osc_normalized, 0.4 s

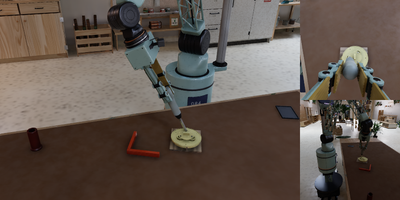R 478 -320 227, 10 45 -89, 86 -48 -15, 36. Base. Camera 1366 -654 736, -83 25 -49, 29 96 0

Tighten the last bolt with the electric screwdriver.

[0.000, 0.000, 0.000, 0.000, 0.000, 0.000, 0.73, 0.000, 0.000, 0.000]
